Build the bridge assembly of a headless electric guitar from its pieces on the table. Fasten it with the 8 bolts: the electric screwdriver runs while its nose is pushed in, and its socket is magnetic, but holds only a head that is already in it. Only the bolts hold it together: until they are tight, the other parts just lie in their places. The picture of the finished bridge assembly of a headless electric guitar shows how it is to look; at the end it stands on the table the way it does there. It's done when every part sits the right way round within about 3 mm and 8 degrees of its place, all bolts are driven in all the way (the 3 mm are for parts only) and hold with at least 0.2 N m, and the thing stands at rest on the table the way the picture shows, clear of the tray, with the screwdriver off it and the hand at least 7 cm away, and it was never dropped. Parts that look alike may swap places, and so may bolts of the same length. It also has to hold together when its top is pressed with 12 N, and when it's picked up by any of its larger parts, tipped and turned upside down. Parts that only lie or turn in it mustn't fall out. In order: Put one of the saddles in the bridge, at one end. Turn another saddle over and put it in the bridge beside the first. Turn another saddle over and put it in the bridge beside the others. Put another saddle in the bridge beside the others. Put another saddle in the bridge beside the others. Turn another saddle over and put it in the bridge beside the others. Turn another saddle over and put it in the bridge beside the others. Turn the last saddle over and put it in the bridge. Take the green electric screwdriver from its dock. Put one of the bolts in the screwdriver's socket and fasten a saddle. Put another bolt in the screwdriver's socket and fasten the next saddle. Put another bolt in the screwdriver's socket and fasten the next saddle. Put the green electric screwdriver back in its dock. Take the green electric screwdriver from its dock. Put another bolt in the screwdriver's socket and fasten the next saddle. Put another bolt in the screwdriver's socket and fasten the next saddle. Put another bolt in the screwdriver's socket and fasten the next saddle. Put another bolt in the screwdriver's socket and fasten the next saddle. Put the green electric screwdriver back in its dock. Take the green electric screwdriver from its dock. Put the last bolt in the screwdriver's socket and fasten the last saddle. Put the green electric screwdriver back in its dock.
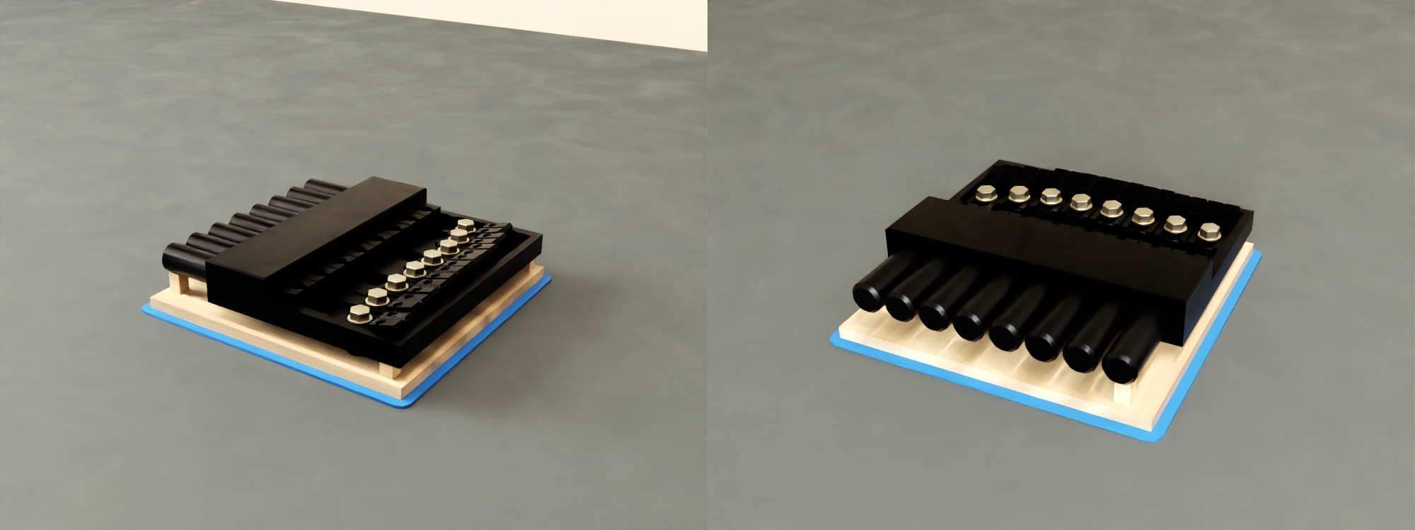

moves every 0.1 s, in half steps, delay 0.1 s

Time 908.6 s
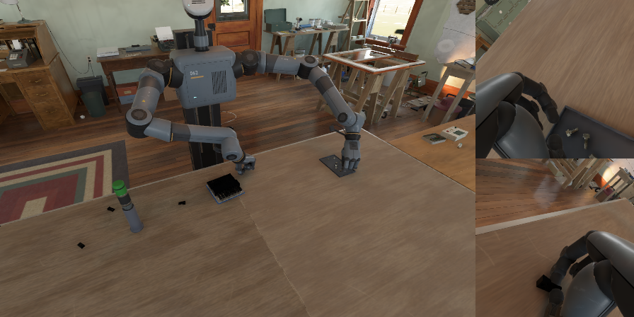C537 R505679463500600500567500574000t517536607i524551609m506544565r487542558e408601441 L619674460500600500514500599005t517469608i525439609m506456575r487460567e585585549

R500500500t500491501i501511500m500499505r500499504
Rt500492500i501511500m500500506r500498506
Rt500495500m500500506r500499506
Rt500499500m500500505r500499504
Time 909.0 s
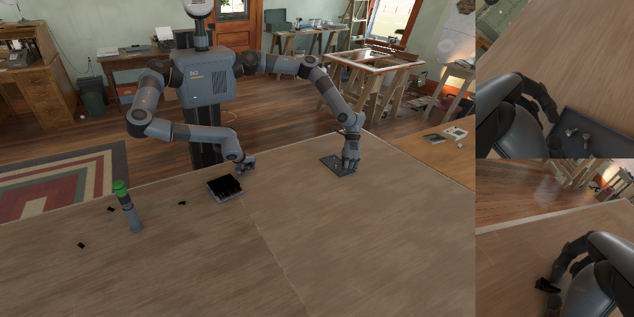C537 R505679463500600500567500574007t517528608i525561609m506543570r487541562e408601441 L619674460500600500514500599005t517469608i525439609m506456575r487460567e585585549

R500496500r500500503
R500490500m500500502e502488496
R500482500
R500472500
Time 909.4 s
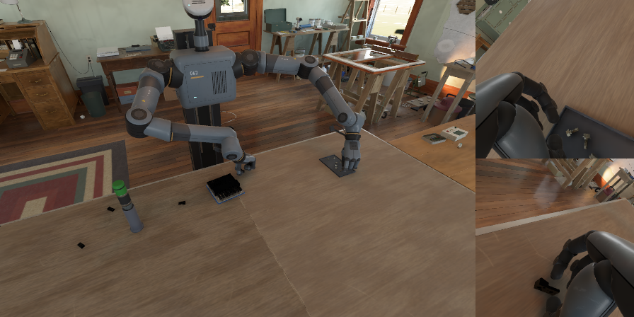C537 R505678463500600500567500574010t517527608i526565609m506543574r487540566e408600441 L619674460500600500514500599005t517469608i525439609m506456575r487460567e585585549

R498470499
R498482499
hold
hold
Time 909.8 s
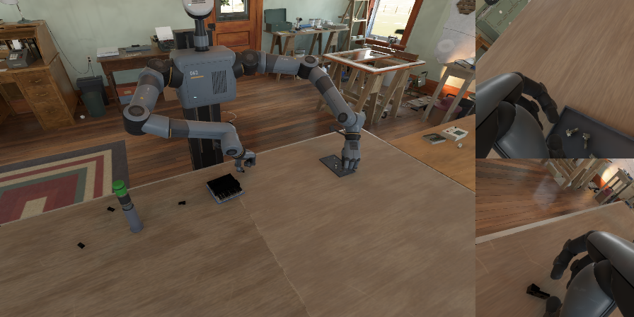C537 R505673463500600500567500574010t517527608i526565609m506544575r487540566e407598440 L619674460500600500514500599005t517469608i525439609m506456575r487460567e585585549

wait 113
R500494500500498500500
R501476503500492500500
R501462503500484500500
R501458503500474500500
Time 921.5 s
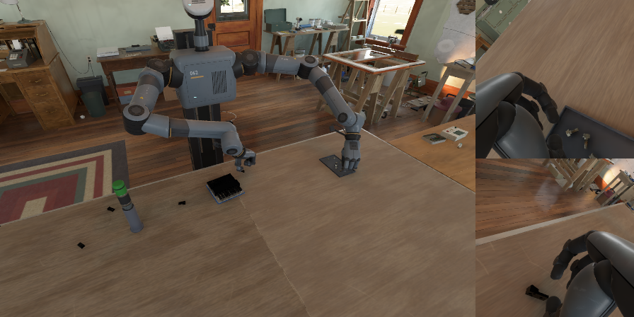C537 R505671463500600500565500576010t517527608i526565609m506544575r487540566e407597440 L619674460500600500514500599005t517469608i525439609m506456575r487460567e585585549

R500464504502466501500
R502470505502464501500
R503478503500464500500
R505488504500462500500e538494499
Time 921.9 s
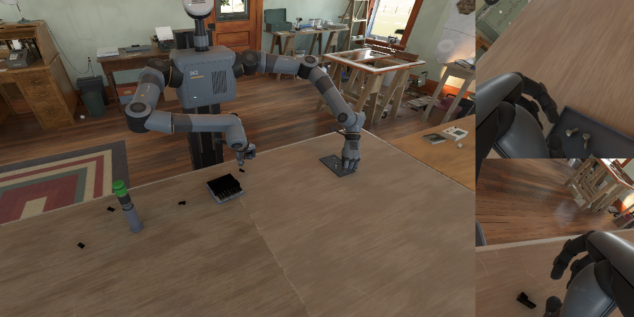C537 R505663464500600500547500588010t517527608i526565609m506544575r487540566e411595439 L619674460500600500514500599005t517469608i525439609m506456575r487460567e585585549

R503496503500462500500
R503500503499462502500
R503502503499464502500
R504500506500464500500
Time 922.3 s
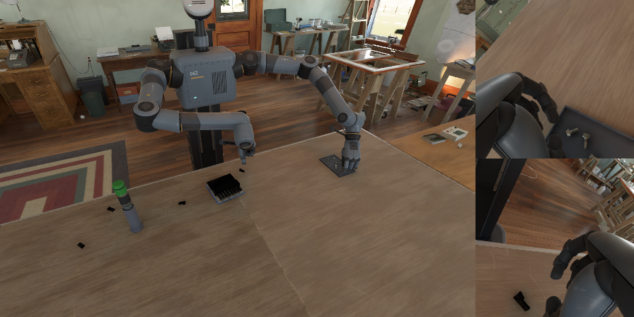C537 R505662464500600500520500598010t517527608i526565609m506544575r487540566e419594439 L619674460500600500514500599005t517469608i525439609m506456575r487460567e585586549

R502500505500464500500
R503500503500464500500
R503500503500464500500e540494509
R502500505499462502500
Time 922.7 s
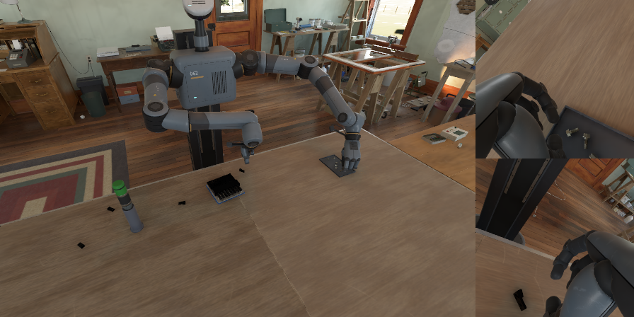C537 R506662465500600500493500600010t517527608i526565609m506544575r487540566e426595441 L619674460500600500514500599005t517469608i525439609m506456575r487460567e585586549

R502502505499462502500
R502502505500464500500
R503500503500464500500
R503500503500464500500
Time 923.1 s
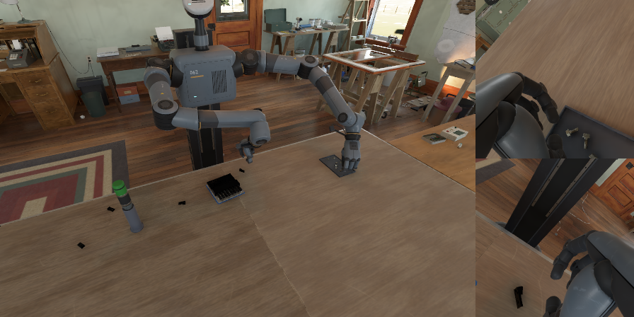C537 R506662466500600500466500594010t517527608i526565609m506544575r487540566e434595443 L619674460499600500514500599005t517469608i525439609m506456575r487460567e585585549

R503502503498464499500
R503508503498462499500
R503516503499462502500e533498515
R504524506499464502500
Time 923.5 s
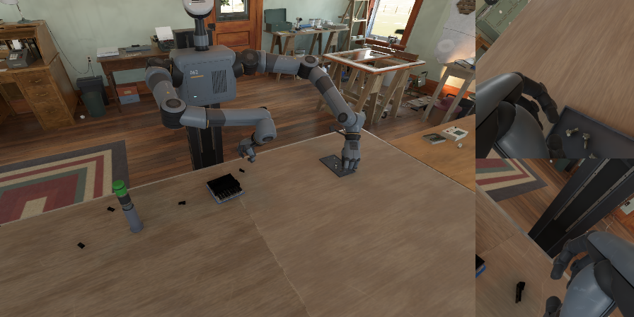C537 R507663466500600500441500581010t517527608i526565609m506544575r487540566e440595445 L619674460500600500514500599005t517469608i525439609m506456575r487460567e585585549

R505532504500466500500
R501538503500474500500
R499538502498482499500
R499522502
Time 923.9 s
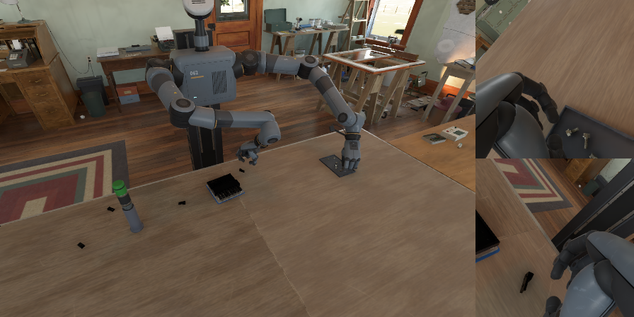C537 R507670467499600500423499564010t517527608i526565609m506544575r487540566e447597449 L620674460500600500514500599005t517469608i525439609m506456575r487460567e585585549

hold
R500500500500500500500
hold
hold
hold
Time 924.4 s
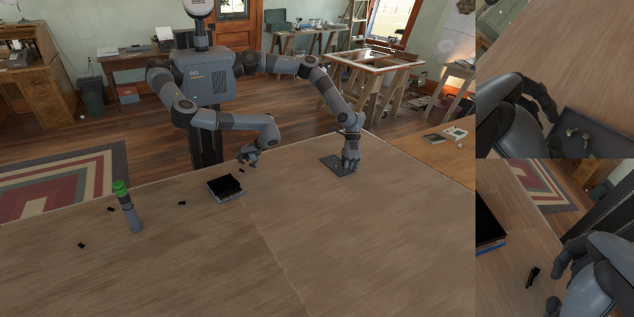C537 R507673467500600500421500561010t517527608i526565609m506544575r487540566e448598450 L619674460500600500514500599005t517469608i525439609m506456575r487460567e585585549

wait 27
R496504498
R494508493500502500500
R494514493
R496520494
R499522497
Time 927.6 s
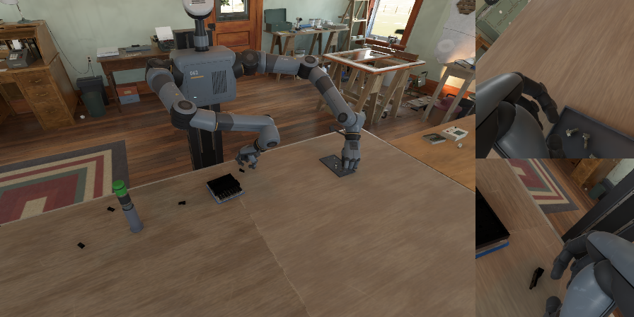C537 R506674466499600500422500562010t517527608i526565609m506544575r487540566e447599450 L619674460500600500514500599005t517469608i525439609m506456575r487460567e585585549

R498520499
R497514497
R495506491
R492500488
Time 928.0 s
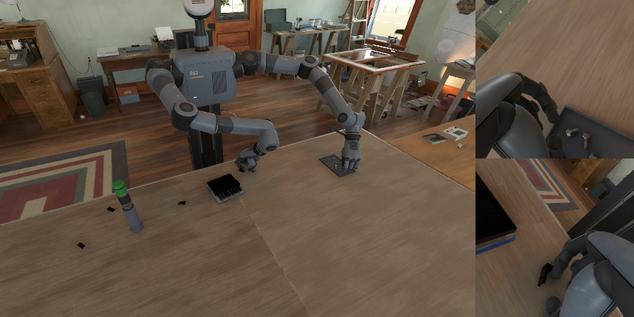C537 R506678465499600500422500562010t517527608i526565609m506544575r487540566e447601451 L619674460500600500514500599005t517469608i525439609m506456575r487460567e585585549

R492498488
R495494491e496490494
R498486495
R494480499
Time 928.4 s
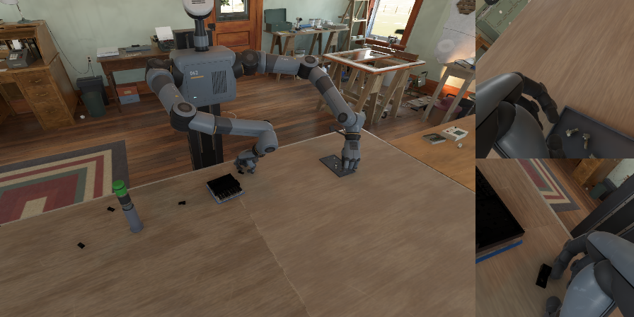C537 R505678463500600500422500562010t517527608i526565609m506544575r487540566e446600450 L619674460500600500514500599005t517469608i525439609m506456575r487460567e585585549

R485480504
R478482506
R475484507
R482488507
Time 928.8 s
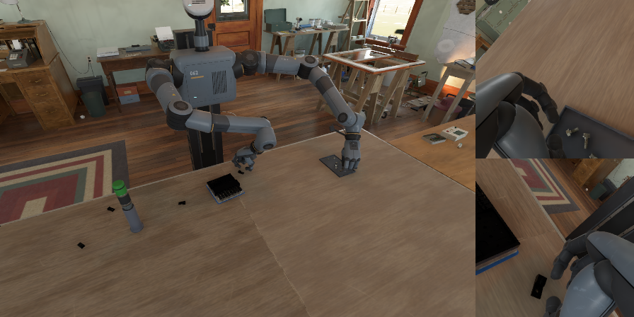C537 R502674463500600499422500562010t517527608i526565609m506544575r487540566e443598447 L619674460499600500514500599005t517469608i525439609m506456575r487460567e585585549

R491494505
R497498501
hold
hold
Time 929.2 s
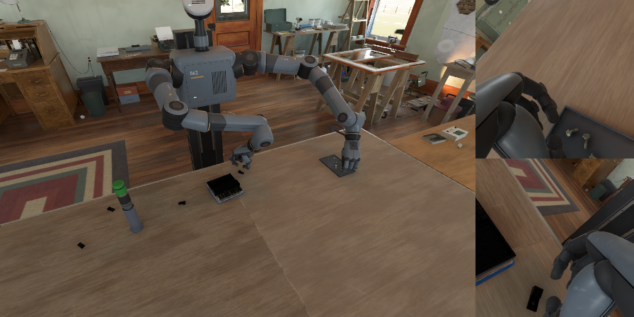C537 R500672464500600499422500562010t517527608i526565609m506544575r487540566e440597446 L619674460499600500514500599005t517469608i525439609m506456575r487460567e585585549

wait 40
Rt500501500i500499500
R496504498t501504499i500497499m500500498r500500498
R495506496t501504498i500496498m500500497r500500497
R495508496i500497499m500500497r500500497
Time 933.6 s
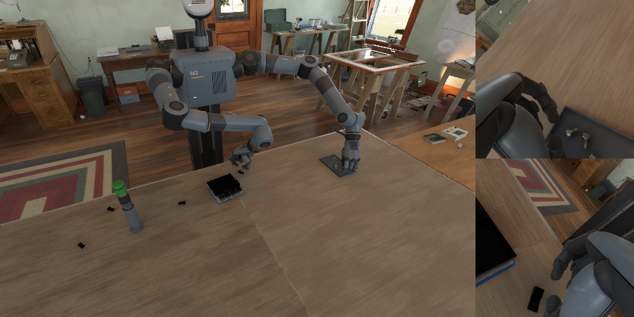C537 R499673464499600500422500562007t517529607i525563608m506544574r487540565e440597446 L619674460500600500514500599005t517469608i525439609m506456575r487460567e585585549

R497506497t500499500i500502501m500500502r500500502
R497508497
R498508495i500502501
R496508494t500499501
